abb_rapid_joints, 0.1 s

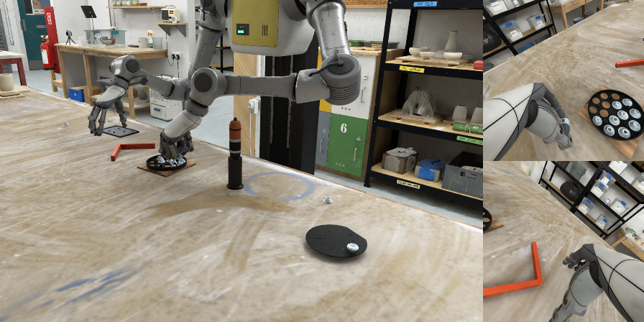R joints 5 13 15 110 -157 82 165, 550 -292 72, 0 0 -100, 99 14 0, 104, tips 9 -10 133, 25 112 135, 7 113 135, -11 113 131. L joints 38 45 -60 111 42 -63 60, 575 118 74, -27 -19 -94, -94 25 22, 4, tips 17 -37 122, 19 -67 123, 7 -48 73, -11 -44 65. Torso joints 781. Base. Camera 1237 966 457, -69 -63 -35, -68 74 1
T_ROB_R: MoveAbsJ [5.0,13.1,15.0,110.1,-157.2,81.6,165.0], vmax, fine, tool0;
T_ROB_R: g_MoveTo 103.7;
T_ROB_R: Set_thumb [8.8,-9.9,133.1];
T_ROB_R: Set_index [24.9,112.3,134.9];
T_ROB_R: Set_middle [6.5,112.7,135.3];
T_ROB_R: Set_ring [-11.4,113.1,131.3];
T_ROB_L: MoveAbsJ [37.7,44.7,-59.6,110.5,41.9,-63.3,60.2], vmax, fine, tool0;
T_ROB_L: g_MoveTo 3.9;
T_ROB_L: Set_thumb [17.5,-37.3,122.3];
T_ROB_L: Set_index [18.8,-67.0,123.3];
T_ROB_L: Set_middle [6.9,-47.8,72.8];
T_ROB_L: Set_ring [-10.5,-44.5,65.4];
Set_torso [781.5];
Set_base [0.0,0.0,0.0];

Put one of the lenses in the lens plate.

T_ROB_R: Set_index [24.9,112.2,134.9];
T_ROB_R: Set_ring [-11.4,113.1,131.4];
T_ROB_L: MoveAbsJ [37.4,41.7,-62.1,110.3,36.4,-59.8,56.0], vmax, fine, tool0;
T_ROB_L: g_MoveTo 0.0;
T_ROB_L: Set_thumb [16.5,-40.0,121.8];
T_ROB_L: Set_index [18.4,-64.5,122.3];
T_ROB_L: Set_middle [6.9,-47.9,72.9];
T_ROB_L: Set_ring [-10.5,-44.5,65.5];
Set_base [0.1,0.0,0.0];
